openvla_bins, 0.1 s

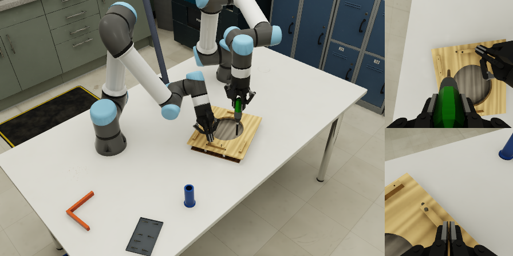R 79 39 1656, 24 97 8, -93 25 -25, 2. L 194 -100 1531, 3 76 65, -85 -32 41, 30. Camera 1202, -3 -76 -65

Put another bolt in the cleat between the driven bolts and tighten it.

128 130 130 128 128 128 18 112 132 125 128 128 128 55
